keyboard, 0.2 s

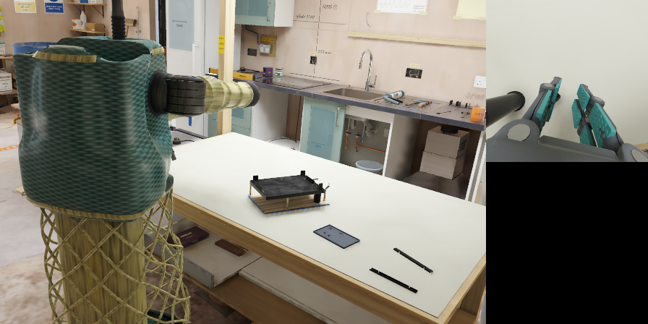R -341 723 2048, 27 95 15, 45 1 -89, 31. Base. Camera 800, 1 34 94, 100 -4 0

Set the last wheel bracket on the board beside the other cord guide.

> d3 r1 k2 e10 j5
